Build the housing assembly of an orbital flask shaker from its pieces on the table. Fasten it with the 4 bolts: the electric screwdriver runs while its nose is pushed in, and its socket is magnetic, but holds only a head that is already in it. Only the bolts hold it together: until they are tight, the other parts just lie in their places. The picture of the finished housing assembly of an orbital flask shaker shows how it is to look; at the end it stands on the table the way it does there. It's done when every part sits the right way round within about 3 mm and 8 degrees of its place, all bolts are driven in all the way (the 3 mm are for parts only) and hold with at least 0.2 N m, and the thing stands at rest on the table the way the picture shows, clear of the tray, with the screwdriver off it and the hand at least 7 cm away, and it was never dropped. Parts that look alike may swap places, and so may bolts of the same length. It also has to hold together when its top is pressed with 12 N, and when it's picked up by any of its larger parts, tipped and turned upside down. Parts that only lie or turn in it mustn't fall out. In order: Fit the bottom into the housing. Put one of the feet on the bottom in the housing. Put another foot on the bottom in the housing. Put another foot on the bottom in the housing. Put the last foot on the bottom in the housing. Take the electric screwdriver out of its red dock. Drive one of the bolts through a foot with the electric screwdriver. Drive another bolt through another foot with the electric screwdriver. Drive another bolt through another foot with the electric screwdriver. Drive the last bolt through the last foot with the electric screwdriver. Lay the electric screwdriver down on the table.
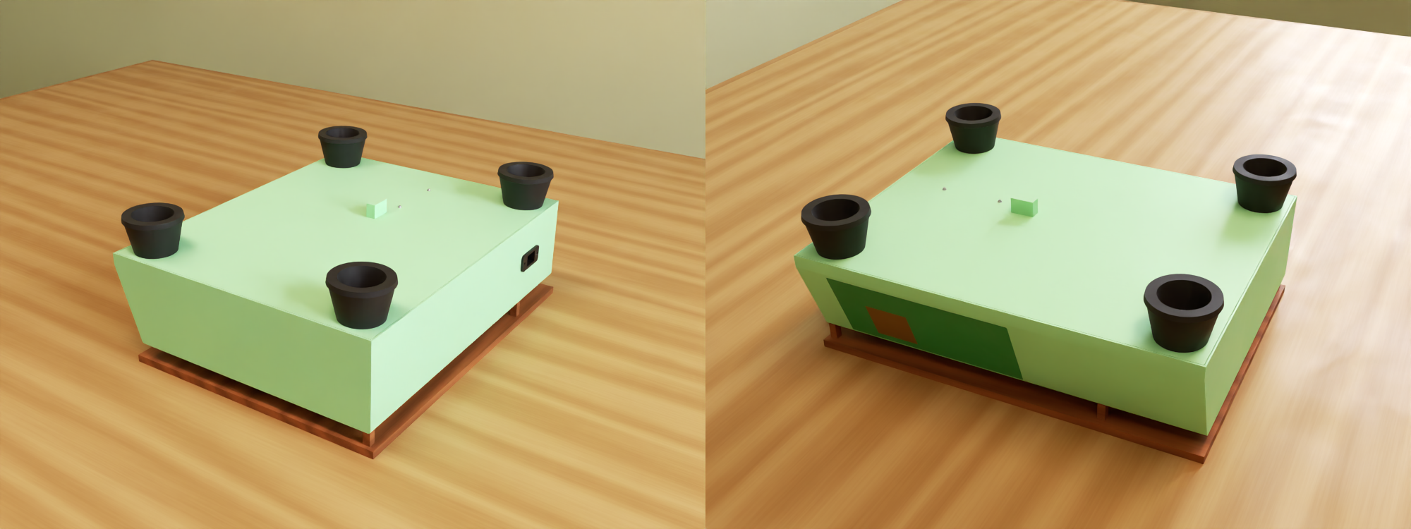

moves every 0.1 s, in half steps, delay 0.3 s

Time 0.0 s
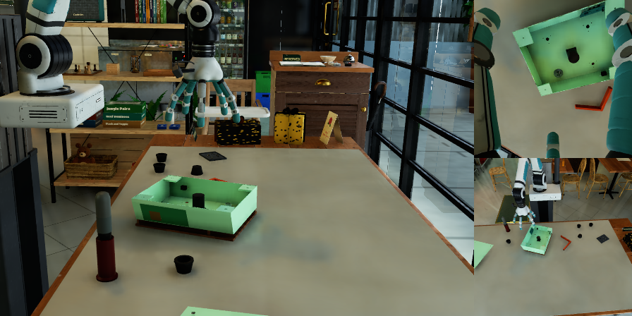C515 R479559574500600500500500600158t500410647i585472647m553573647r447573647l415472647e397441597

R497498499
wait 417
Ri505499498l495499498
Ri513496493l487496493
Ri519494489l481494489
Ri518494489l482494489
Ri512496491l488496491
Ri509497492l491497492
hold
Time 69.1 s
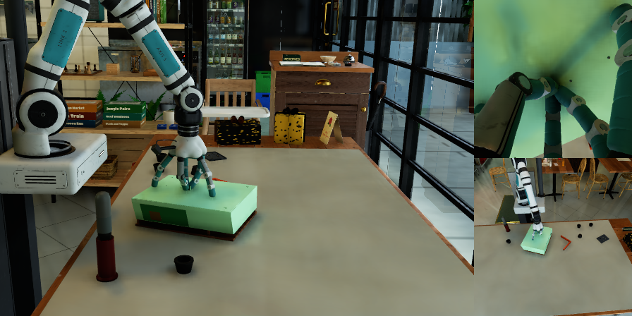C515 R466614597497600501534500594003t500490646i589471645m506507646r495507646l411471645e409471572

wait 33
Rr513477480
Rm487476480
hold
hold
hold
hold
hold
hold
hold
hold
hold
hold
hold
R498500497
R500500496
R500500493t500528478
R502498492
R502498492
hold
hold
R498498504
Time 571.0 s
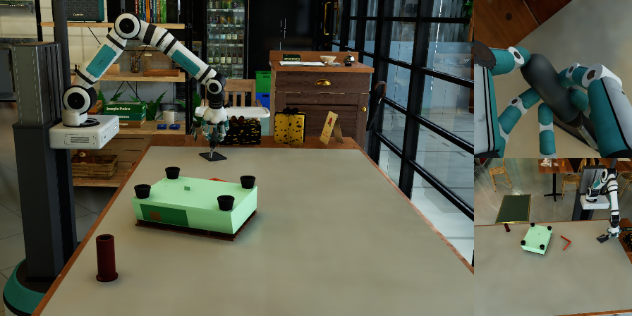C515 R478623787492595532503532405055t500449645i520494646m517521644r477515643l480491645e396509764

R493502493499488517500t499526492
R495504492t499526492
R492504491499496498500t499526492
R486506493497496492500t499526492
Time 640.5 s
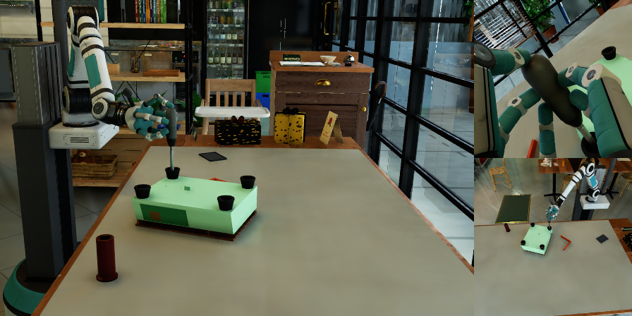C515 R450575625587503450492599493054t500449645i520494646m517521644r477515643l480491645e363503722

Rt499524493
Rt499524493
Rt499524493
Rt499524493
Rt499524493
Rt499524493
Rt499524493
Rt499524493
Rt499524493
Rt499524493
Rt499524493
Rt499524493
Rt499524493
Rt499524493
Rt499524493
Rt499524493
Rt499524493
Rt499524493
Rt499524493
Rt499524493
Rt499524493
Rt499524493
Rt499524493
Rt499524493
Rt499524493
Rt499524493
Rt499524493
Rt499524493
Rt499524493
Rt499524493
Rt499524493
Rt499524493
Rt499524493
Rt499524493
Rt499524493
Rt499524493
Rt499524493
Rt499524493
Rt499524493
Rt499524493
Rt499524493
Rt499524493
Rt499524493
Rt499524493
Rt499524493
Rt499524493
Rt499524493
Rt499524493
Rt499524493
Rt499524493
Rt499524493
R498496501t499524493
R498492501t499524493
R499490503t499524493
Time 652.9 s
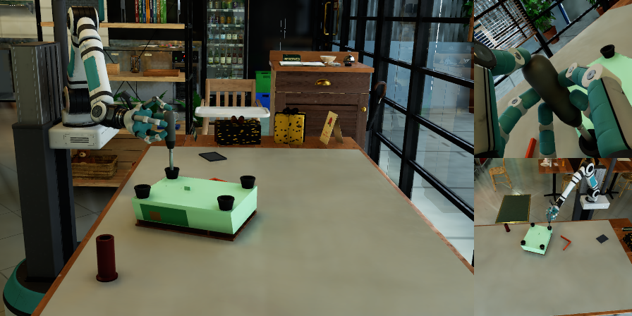C515 R449577626587503450493600493054t500450645i520494646m517521644r477515643l480491645e363503721

Rt499525493
Rt499525493
Rt499525493
Rt499525493
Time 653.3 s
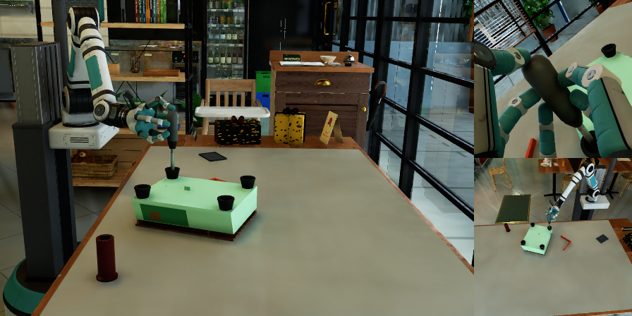C515 R451577626587504450491599493054t500449645i520494646m518521644r478515643l480491645e363503722

Rt499525493
Rt499525493
Rt499525493
Rt499525493
Rt499525493
Rt499525493
Rt499525493
Rt499525493
Rt499525493
Rt499525493
Rt499525493
R497502502t499525493
R489504502t499525493
R489506502t499525493
R494508502t499525493
R498508501t499525493
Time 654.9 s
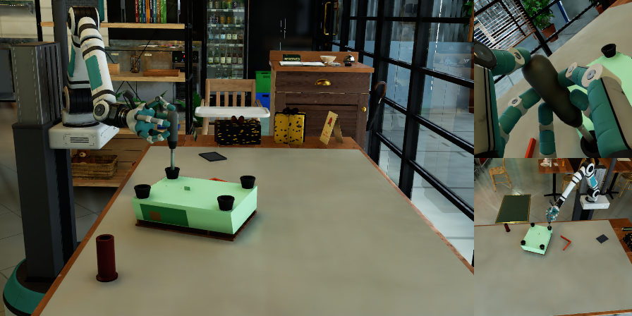C515 R450577626587504450492599493054t500449645i520494646m517521644r477515643l480491645e363503722

Rt499525493
R499508503t499525493
Rt499525493
Rt499525493
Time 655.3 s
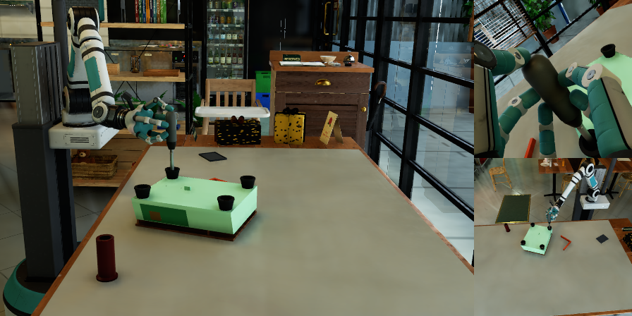C515 R450578626587503450493600493054t500449645i520494646m517521644r477514643l480491645e363504721

R498508501t499525493
Rt499525493
Rt499525493
Rt499525493
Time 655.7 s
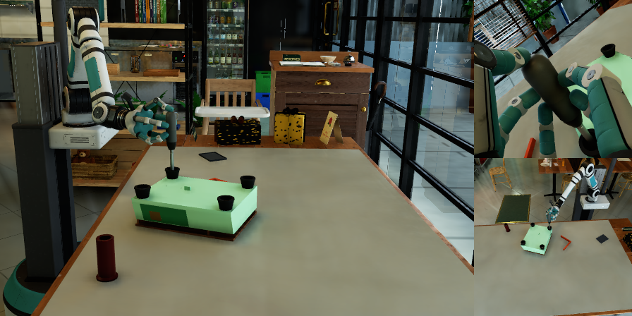C515 R450578626587503450493600493054t500449645i520494646m517521644r477514643l480491645e364504721

R498508501t499525493
Rt499525493
Rt499525493
R499508503t499525493
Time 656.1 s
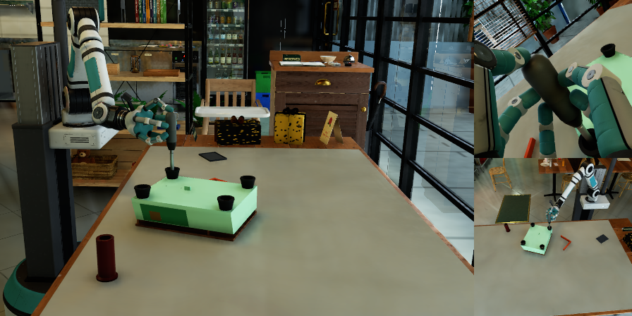C515 R450578626587502450493600493054t500449645i520494646m517521644r477514643l480491645e364504721

Rt499525493
Rt499525493
R498508501t499525493
Rt499525493
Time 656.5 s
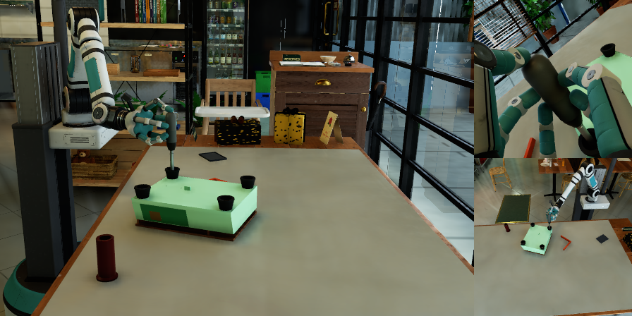C515 R450578626587502450493600493054t500449645i520494646m517521644r477514643l480491645e364504720

R498510501t499525493
Rt499525493
Rt499525493
Rt499525493
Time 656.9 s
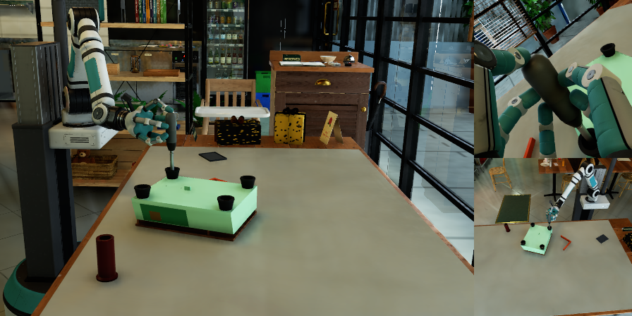C515 R450579626587502450493600493054t500449645i520494646m517521644r477514643l480491645e364504720

Rt499525493
Rt499525493
Rt499525493
Rt499525493
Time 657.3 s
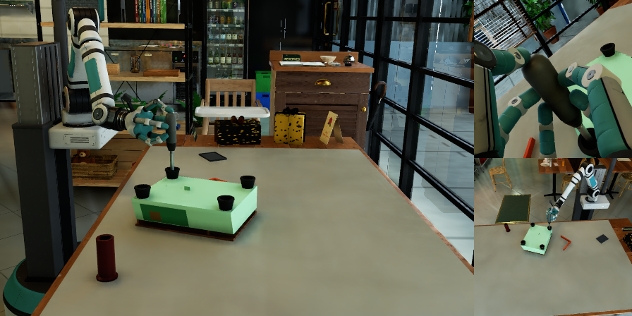C515 R450579626587502450493600493054t500449645i520494646m517521644r477514643l480491645e364504720

Rt499525493
R499510503t499525493
Rt499525493
Rt499525493
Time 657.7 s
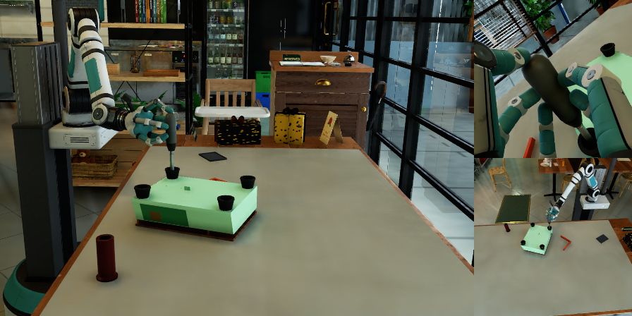C515 R450579626587502450493600493054t500449645i520494646m517521644r477514643l480491645e364504720

Rt499525493
Rt499525493
Rt499525493
Rt499525493
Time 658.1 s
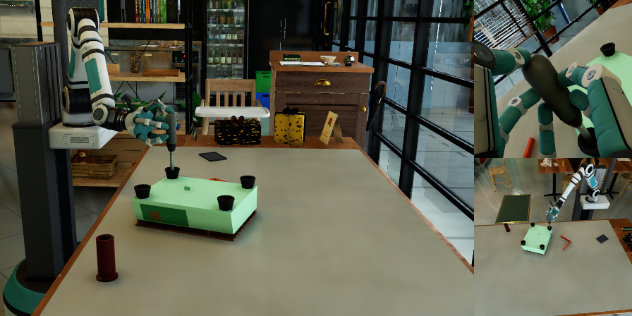C515 R450579626587502450493600493054t500449645i520494646m517521644r477514643l480491645e364504720

R498510501t499525493
Rt499525493
Rt499525493
Rt499525493
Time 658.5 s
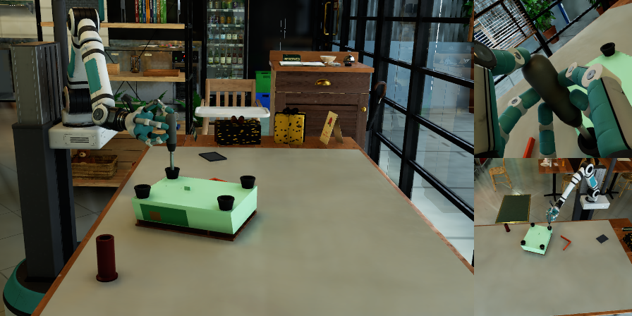C515 R450579626587502450493600493054t500449645i520494646m517521644r477514643l480491645e364504720

Rt499525493
Rt499525493
R499510503t499525493
Rt499525493
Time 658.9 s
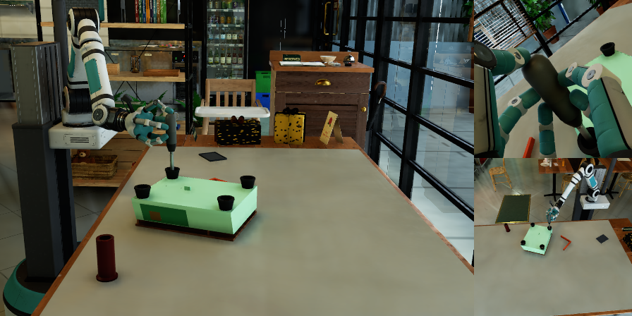C515 R450579626587502450493600493054t500449645i520494646m517521644r477514643l480491645e364504720

Rt499525492i456497465m465485475r539496481
R498510501t499525492
Rt499525492
Rt499525492
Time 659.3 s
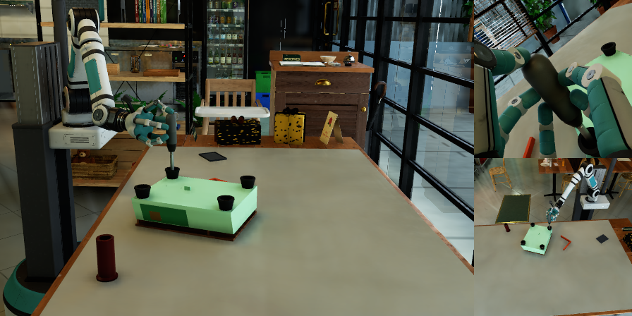C515 R450579626587502451493600493054t500449645i520494646m518521644r478514643l481491644e364505720

Rt499525493
Rt499525493l542505465
Rt499525493
R498512501t499525493
Rt499525493
R498510501t499525492
Rt499525492
Rt499525492
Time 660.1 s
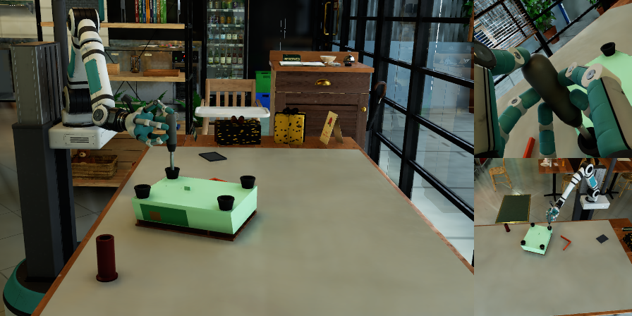C515 R450579626587502450493600493054t500449645i520494646m518521644r478514643l481491644e364505720

Rt499525492
Rt499525492
Rt499525492
Rt499525492
Rt499525492
Rt499525492
Rt499525492i456498464
Rt499525492
Rt499525492
Rt499525492
Rt499525492
Rt499525492
R498508501t499525492
R500502500t499525492
R500490500t499525492
R500476500t499525492
R497460499t499525492
R497440499t499524493r539494480l542503465
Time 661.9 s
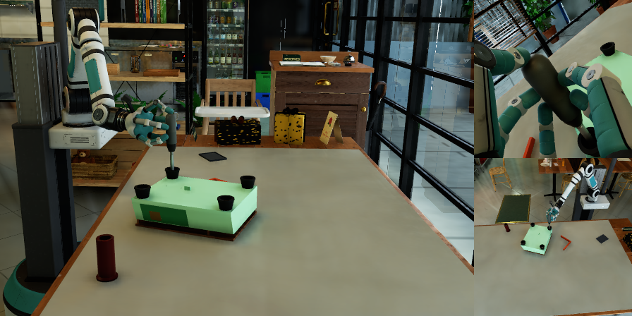C515 R450579626587503450493600493054t500449645i520494646m518521644r478514643l480491644e364504721

R497450502t499524493
R498472504t499524493
Rt499524493l542503466
R498498501t499524493
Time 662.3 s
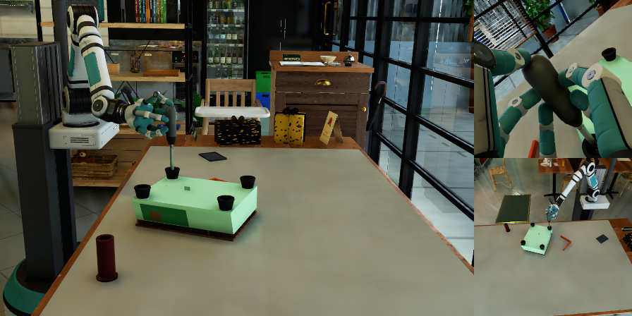C515 R450570625587504450492599494054t500450645i520494646m518522645r478515643l480492644e361501726

Rt499524493
Rt499524493
Rt499524493
Rt499524493
Rt499524493
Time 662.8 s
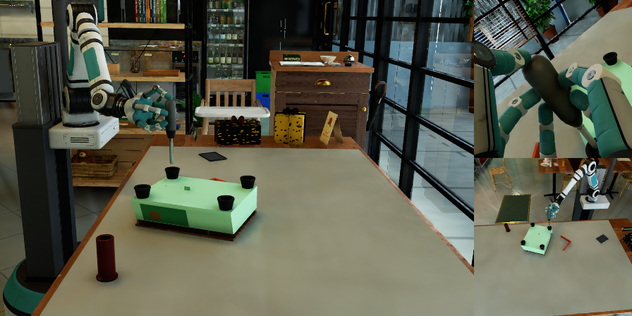C515 R450569625587504450492599494054t500450645i520494646m518522645r478515643l480492645e361500726

Rt499524493
Rt499524493
Rt499524493
Rt499524493
Rt499524493
Rt499524493
Rt499524493
Rt499524493
Rt499524493
Rt499524493
Rt499524493
Rt499524493
Rt499524493
Rt499524493r540495480
Rt499524493
Rt499524493
Rt499524493
Rt499524493
Rt499524493
Rt499524493
Rt499524493
Rt499524493
Rt499524493
Rt499524493
Rt499524493
Rt499524493
Rt499524493
Rt499524493
Rt499524493m465483474
Rt499524493
Rt499524493
Rt499524493
Rt499524493
Rt499524493
Rt499524493
Rt499524493
Rt499524493
Rt499524493l542503467
Rt499524493
Rt499524493
Rt499524493
Rt499524493
Rt499524493
Rt499524493
Rt499524493
Rt499524493
Rt499524493
Rt499524493
Rt499524493
Rt499524493
Rt499524493l542502467
Rt499524493
Rt499524493
Rt499524493
Rt499524493
Rt499524493
Rt499524493
Rt499524493
Rt499524493
Rt499524493
Rt499524493
Rt499524493
Rt499524493
Rt499524493
Rt499524493
R499496503498498501500t499524493
R499498510486494511500t499524493
R497502518474488522500t499524493
R496506524466482529500t499524493
R496512527461478532500t499524493
R497516528458476534500t499524493
